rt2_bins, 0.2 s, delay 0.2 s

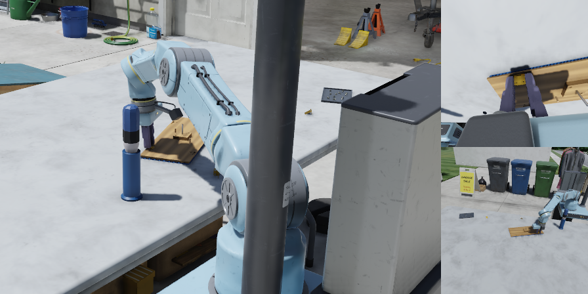R 657 -378 27, -8 -5 -100, 39 -92 1, 17. Base. Camera -469 844 680, 55 -75 -37, -80 -60 4

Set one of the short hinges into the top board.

0 128 128 126 128 128 128 216 128 128 128
